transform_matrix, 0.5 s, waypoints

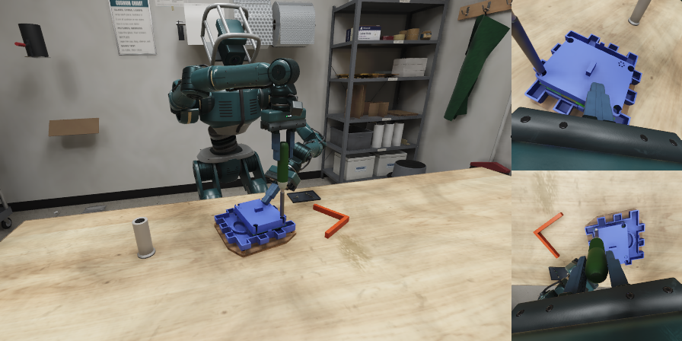R 607 -79 259, 0 0 -100, 2 -100 0, 30. L 513 -82 79, 22 -77 -60, -96 -27 0, 0. Base. Camera 1174 -435 466, -84 41 -35, 44 90 -2
right matrix: 1.000 0.018 -0.003 0.607 0.018 -1.000 -0.001 -0.079 -0.003 0.001 -1.000 0.259; gripper: 0.030
left matrix: 0.156 -0.964 0.215 0.513 -0.580 -0.265 -0.771 -0.082 0.800 -0.005 -0.600 0.079; gripper: 0.000
base: 0.000 0.000 0.000

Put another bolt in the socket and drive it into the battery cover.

right matrix: 1.000 0.018 -0.004 0.607 0.018 -1.000 -0.002 -0.079 -0.004 0.002 -1.000 0.270; gripper: 0.000
left matrix: 0.165 -0.964 0.208 0.511 -0.593 -0.266 -0.760 -0.080 0.788 0.002 -0.615 0.071
